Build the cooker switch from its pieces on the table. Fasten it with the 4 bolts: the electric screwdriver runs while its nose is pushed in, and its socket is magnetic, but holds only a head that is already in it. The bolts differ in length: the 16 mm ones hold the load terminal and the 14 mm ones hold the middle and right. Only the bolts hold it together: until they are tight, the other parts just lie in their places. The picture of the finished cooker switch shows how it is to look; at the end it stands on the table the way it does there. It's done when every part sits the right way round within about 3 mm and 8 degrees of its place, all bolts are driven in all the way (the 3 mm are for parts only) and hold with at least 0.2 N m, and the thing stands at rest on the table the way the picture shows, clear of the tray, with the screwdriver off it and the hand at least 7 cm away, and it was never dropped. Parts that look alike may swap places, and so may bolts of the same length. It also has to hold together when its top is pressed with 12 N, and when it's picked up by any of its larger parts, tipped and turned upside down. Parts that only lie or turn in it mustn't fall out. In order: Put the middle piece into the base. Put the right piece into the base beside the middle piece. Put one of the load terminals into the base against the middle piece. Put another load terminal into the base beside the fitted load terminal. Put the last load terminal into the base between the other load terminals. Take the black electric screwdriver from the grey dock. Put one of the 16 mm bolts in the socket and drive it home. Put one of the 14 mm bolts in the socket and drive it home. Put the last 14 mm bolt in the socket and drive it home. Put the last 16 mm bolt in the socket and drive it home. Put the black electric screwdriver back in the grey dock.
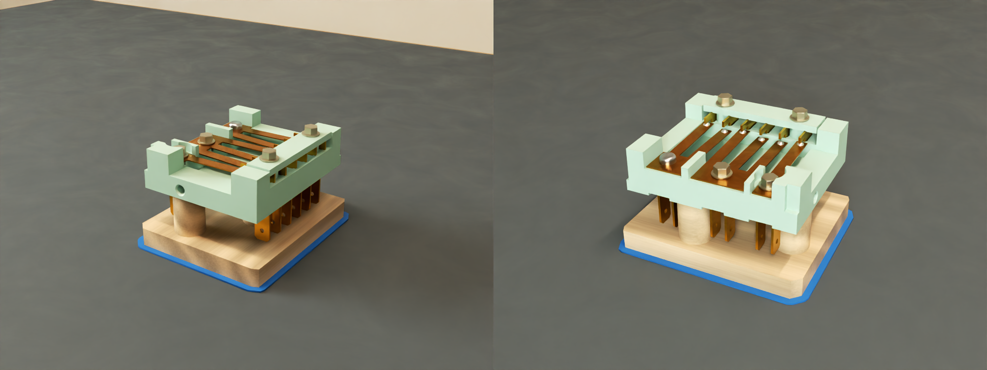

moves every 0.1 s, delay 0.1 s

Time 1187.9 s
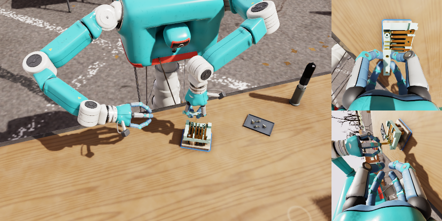C547 R487695430589536529454566560017t500485623i515500623m500515623r485500623e387667463 L531702440501600500559499419020t500517621i517500621m500483622r484500622e586624481

Li488502494m497515493r515502492
Li488502494m497514493r515502492
Lt500491496i488502495m497514493r515502493
Li488502495m497515493r515502493
Li488502495m497514493r514502493
Li488502494m497514493r514502492
Lt500492496i489502494m497513493r514502493
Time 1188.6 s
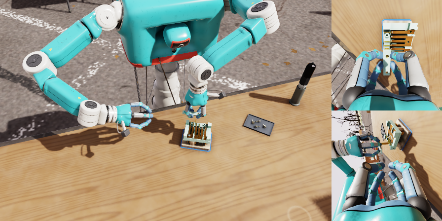C547 R487695430589536529454566560017t500485623i515500623m500515623r485500624e387667463 L531702440501600500559499419020t500517622i517500622m500483622r484500622e586624481

Li490502495m497513494r513502494
Lt500493497i490502495m497513494r513502494
Li490502495m497512494r513502493
Li490502495m497512494r513502493
Li491502495m497512494r513502493
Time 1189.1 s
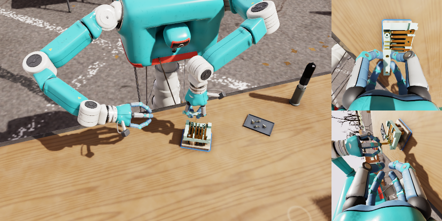C547 R487695430589536529454566560017t500485623i515500623m500515623r485500623e387667463 L531702440501600500559499419021t500517622i517500621m500483622r484500622e586624481

Li491502496m497512494r512502494
Li491502496m497512494r512502494
Li491502496m497512494r512502494
Li491502496m497512494r512502494
Li491502496m497512494r512502494
Li491502496m497512494r512502494
Li491502496m497512494r512502494
Li491502496m497512494r512502494
Lt500492496i491502496m497512494r512502494
Li491502496m497512494r512502494
Li491502496m497512494r512502494
Li491502496m497512494r512502494
Li491502496m497512494r513502494
Li491502496m497512494r513502494
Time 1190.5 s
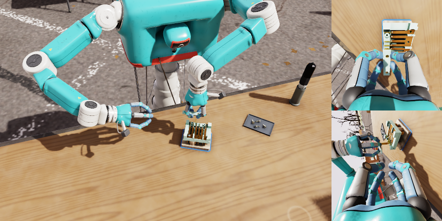C547 R487695430589536529454566559017t500485623i515500623m500515623r485500623e387667463 L531702440501600500559499419021t500517622i517500621m500483622r484500622e586624481

Li491502496m497512494r513502494
Li491502496m497512494r513502493
Li491502496m497512494r513502493
Li491502496m497512494r513502493
Li491502496m497512494r513502494
Li490502496m497512494r513502494
Li490502496m497512494r513502494
Li490502496m497512494r513502494
Li491502495m497512494r513502493
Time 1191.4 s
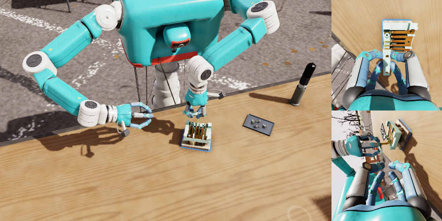C547 R487695430589536529454566559017t500485623i515500623m500515623r485500624e387667463 L531702440501600500559499419021t500517622i517500622m500483622r484500622e586624481

Li491502495m497512494r512502493
Li491502496m497512495r512502494
Li491502496m497512494r513502494
Lt499491496i490502496m497513494r515502493
Li490502495m497513493r514502492
Li490502495m497513493r513502493
Lt499493496i490502495m497513494r513502494
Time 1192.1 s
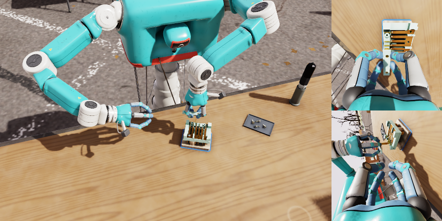C547 R487695430589536529454566559017t500485623i515500623m500515623r485500623e387667463 L531702440501600500559499419020t500517622i517500622m500483622r484500622e586624481

Li490502496m497512494r512502494
Li491502496m497512494r512502494
Lt499491495i490502495m497513493r515502492
Li488502494m497514493r516502492
Li488502494m497515493r516502492
Lt499490495i487502494m497515492r516502491
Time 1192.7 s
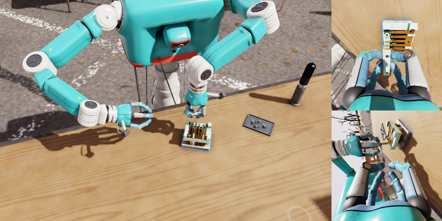C547 R487695430589536529454566559017t500485623i515500623m500515623r485500623e387667463 L531702440501600500559499419020t500517621i517500621m500483622r484500622e586624481

Li487502494m497516492r516502491
Li487502493m497516492r516502491
Li487502494m497516492r515502492
Li487502494m497516492r515502492
Li487502494m497516492r515502492
Li487502494m497516492r515502492
Li487502493m497516492r515502492
Li487502493m497516492r515502492
L500500501i487502493m497516492r515502492
L500502501499500501500i488502494m497516492r515502492
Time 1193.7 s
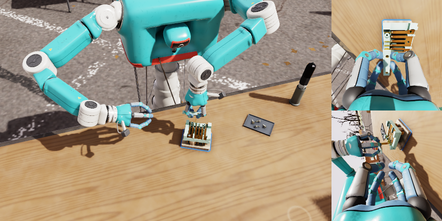C547 R487695430589536529454566560017t500485623i515500623m500515623r485500623e387667463 L531702440501600500559499419020t500516621i517500621m500483622r484500622e586624481

L500503502i487502494m497516492r515502492
L500503502i487502494m497516492r515502492
L499502501i487502494m497516492r515502492
L498500501i487502494m497516492r515502493
L497498501i487502494m497516492r515502493
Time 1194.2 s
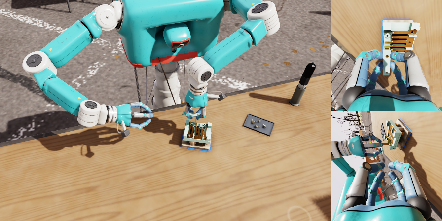C547 R487695430589536529454566559017t500485623i515500623m500515623r485500623e387667463 L531704440500600499559499419020t500516621i517500621m500483622r484500622e586625481

L496498501i487502493m497516492r515502492
L497498501t499491496i488502494m497515492r515502492
L498498501i488502494m497515492r515502492
Li488502494m497515492r515502492
Li488502494m497515492r515502492
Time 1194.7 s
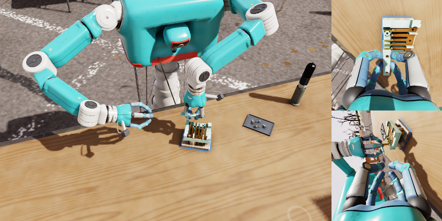C547 R487695430589536529454566559017t500485623i515500623m500515623r485500623e387667463 L530704440500600499559499419020t500517621i517500621m500483622r484500622e585626480

Li489502495m497514493r514502493
L501498501t499492496i489502495m497514493r514502493
L502497500i489502495m497514493r514502493
L502497500i489502495m497514493r514502493
L502494500t499491496i489502495m497514494r514502493
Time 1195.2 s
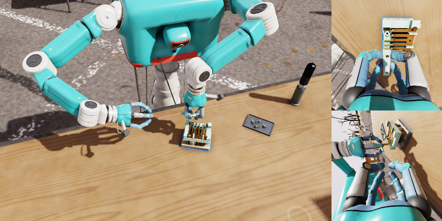C547 R487695430589536529454566560017t500485623i515500623m500515623r485500623e387667463 L530704440500600499559499419020t500517621i517500621m500483622r484500622e585625480

L502490501i489502495m497514494r514502493
L501491501i490502495m496514493r513502493
Lt499492496i490502495m497513493r513502493
Li491502496m497513494r512502494
Lt499493496i491502496m497512494r512502494
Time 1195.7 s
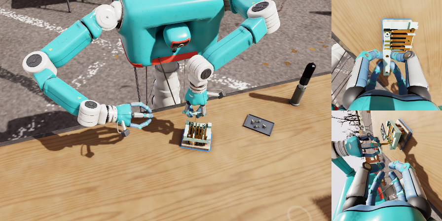C547 R487695430589536529454566559017t500485623i515500623m500515623r485500623e387667463 L531701440500600499559499419020t500517622i517500621m500483622r484500622e586624481

Li491502496m497512494r512502494
Li491502496m497512494r512502494
Lt499492496i490502495m496513493r514502493
L500498501t499491496i489502495m496514493r515502492
Lt499491496i489502495m496514493r515502493
